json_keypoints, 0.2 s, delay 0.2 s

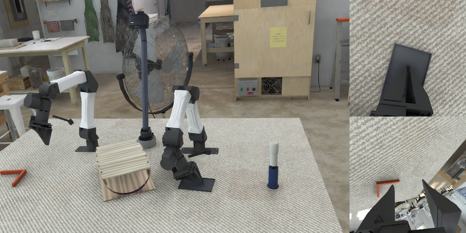R 351 -375 186, 51 -13 -85, 74 58 35, 69. L 375 347 19, 0 41 -91, 100 -3 -1, 6. Camera 1657 535 852, -91 -20 -37, -18 98 -8
{"right": {"points": [290.0, -359.2, 288.1, 317.8, -400.9, 170.4, 383.4, -349.3, 201.2]}, "left": {"points": [375.0, 298.3, 128.6, 388.2, 346.6, 18.7, 362.0, 347.3, 19.1]}}

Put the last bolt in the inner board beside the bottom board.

{"right": {"points": [290.0, -359.2, 288.1, 317.9, -400.9, 170.4, 383.4, -349.3, 201.3]}, "left": {"points": [364.0, 269.6, 173.0, 390.6, 306.0, 61.3, 367.7, 305.0, 57.9]}}
